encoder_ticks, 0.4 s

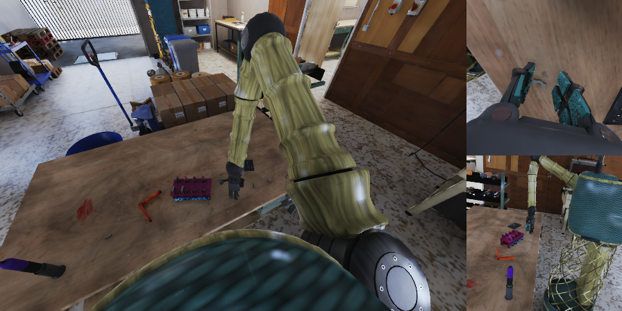R joints 118 13 4 125 51 12 67, 524 -249 806, 1 1 -100, 79 -61 0, 44. Torso joints 757. Base. Head -27 47. Camera 122 -36 1605, 61 -31 -73, -45 -89 0
3391,2197,2097,3473,2629,2189,2816,44,757,0,0,2048,1741,2582

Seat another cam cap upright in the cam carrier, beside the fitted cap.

3385,2207,2108,3470,2671,2205,2859,44,757,0,0,2048,1741,2582
